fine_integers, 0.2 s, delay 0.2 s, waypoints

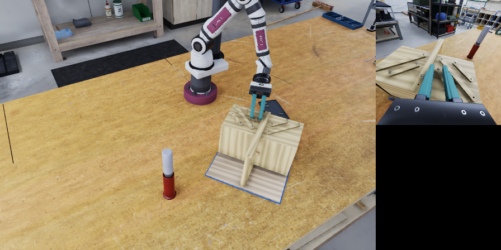R 422 -22 181, 65 -64 -41, -69 -72 1, 21. Camera 1007 -669 880, -64 38 -67, 50 86 1
42183,-2199,18056,21725,-8681,13966,2117

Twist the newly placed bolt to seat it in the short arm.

42106,-2356,19260,22598,-8639,13910,1316
